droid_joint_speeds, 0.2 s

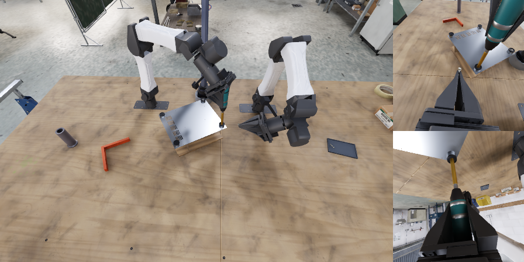R joints 63 7 84 44 90 0, 263 92 220, 33 63 -70, -88 47 0, 33. L joints -7 8 113 71 31 67, 337 167 173, 1 -87 -50, -99 7 -14, 2. Camera 806 51 719, -62 -8 -78, -8 100 -4

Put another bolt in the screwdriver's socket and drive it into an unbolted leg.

[-0.17, -0.52, 0.81, -0.67, -0.29, 0.01, 0.69, 0.34, 0.41, -0.27, 0.14, 0.04, -0.31, 1.00]
